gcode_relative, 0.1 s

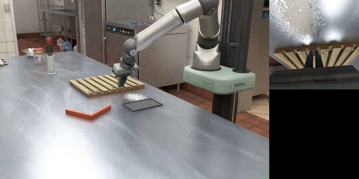R 542 -38 45, 1 -49 -87, 100 1 0, 6. Base. Camera 1164 1214 455, -46 -83 -30, -87 49 0

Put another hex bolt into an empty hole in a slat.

G91 G1 X0.0 Y-0.1 Z1.5 A0.0 B0.0 C0.0 S0.0
